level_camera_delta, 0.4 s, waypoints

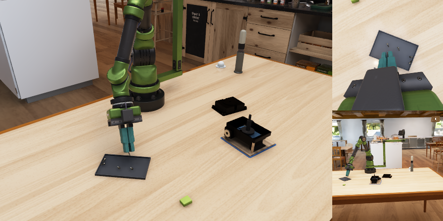R -113 504 688, 15 84 -52, -91 -9 -40, 6. Camera 553, 0 48 88, 100 0 0

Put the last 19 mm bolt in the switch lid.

R542496512503451521498
